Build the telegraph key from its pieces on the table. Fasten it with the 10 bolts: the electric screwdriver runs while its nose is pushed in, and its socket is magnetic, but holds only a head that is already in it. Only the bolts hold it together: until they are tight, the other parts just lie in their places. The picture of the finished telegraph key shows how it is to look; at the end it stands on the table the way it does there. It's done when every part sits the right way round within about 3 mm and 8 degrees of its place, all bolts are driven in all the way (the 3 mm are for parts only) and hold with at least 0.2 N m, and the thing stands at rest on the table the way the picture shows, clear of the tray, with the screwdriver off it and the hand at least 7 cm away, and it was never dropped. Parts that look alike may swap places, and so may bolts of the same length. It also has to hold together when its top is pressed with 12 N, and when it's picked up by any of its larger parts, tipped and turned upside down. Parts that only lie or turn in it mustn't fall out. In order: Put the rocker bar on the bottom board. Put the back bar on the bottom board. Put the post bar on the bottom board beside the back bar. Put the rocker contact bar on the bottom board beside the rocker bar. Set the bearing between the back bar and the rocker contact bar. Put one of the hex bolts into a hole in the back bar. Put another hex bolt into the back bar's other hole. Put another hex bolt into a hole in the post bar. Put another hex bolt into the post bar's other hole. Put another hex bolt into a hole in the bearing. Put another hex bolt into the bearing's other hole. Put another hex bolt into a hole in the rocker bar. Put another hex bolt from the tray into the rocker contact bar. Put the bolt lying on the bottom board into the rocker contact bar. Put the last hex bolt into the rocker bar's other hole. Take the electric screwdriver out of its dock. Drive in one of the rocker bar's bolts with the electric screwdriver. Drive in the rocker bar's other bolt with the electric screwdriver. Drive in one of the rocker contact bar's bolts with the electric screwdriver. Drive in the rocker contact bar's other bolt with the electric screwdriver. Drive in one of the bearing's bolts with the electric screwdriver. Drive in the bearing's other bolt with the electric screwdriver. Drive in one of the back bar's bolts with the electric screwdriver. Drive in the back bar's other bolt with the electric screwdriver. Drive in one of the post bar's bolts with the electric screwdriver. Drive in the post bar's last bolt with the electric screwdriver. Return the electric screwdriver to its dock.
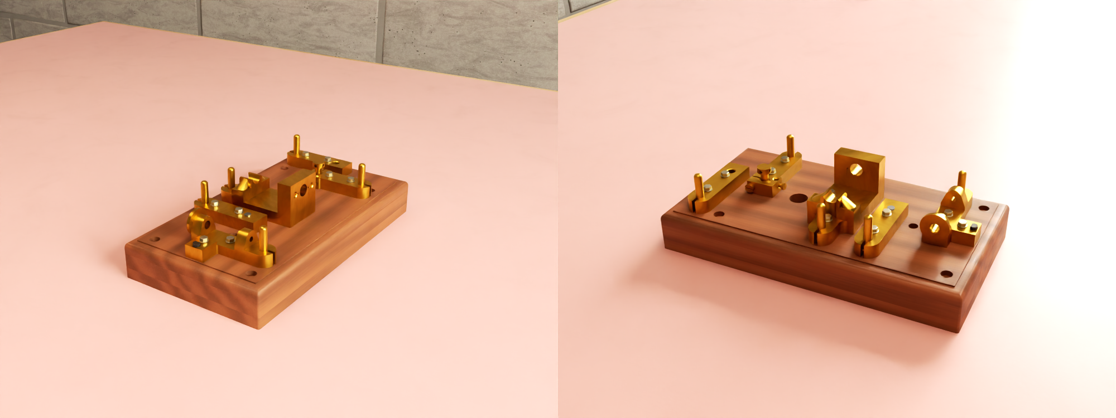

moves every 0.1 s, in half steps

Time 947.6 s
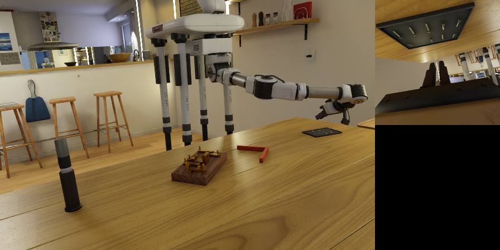C514 R654583568471556578406500465010e583538542

R507528502
R501516499
hold
hold
R500500500
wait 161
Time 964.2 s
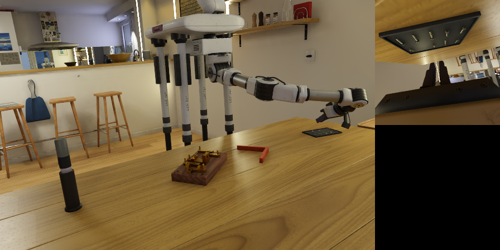C514 R655586568471556577406500465010e585540543

R500508500
R500532497
R499546496
R500540497
R500526500
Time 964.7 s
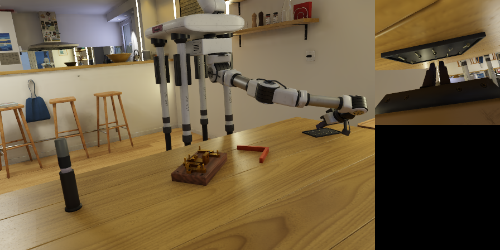C514 R655594568471556578406500465010e586544545

R500516500
R500512500
R500508500
R500506500
R500504500
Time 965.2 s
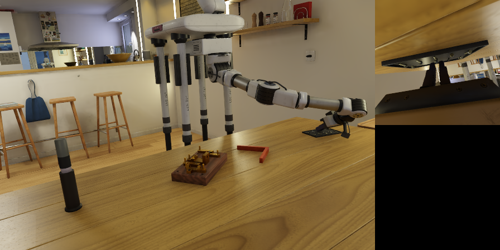C514 R655597568471556577406500465010e587545546

R500502500500500500497
hold
R500500500500500500507
hold
R500500500500500500507
R500500500500500500507
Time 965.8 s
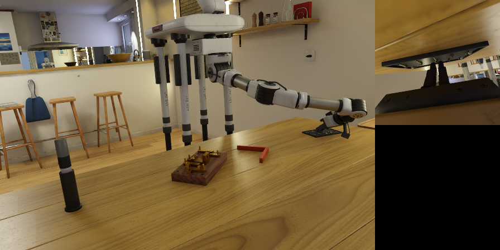C514 R655597568471556577406500465007e587545546

hold
hold
hold
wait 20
R500492500
R500480500
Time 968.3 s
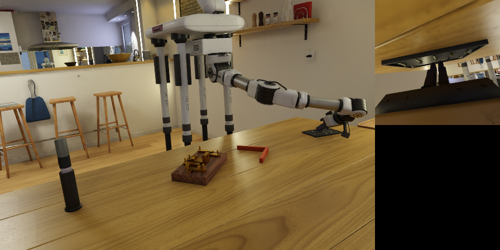C514 R655596568471556577406500465006e586545545

R500464500
R499450499
R488444490496508498500
R469444477490518498500
R446450465485528495500
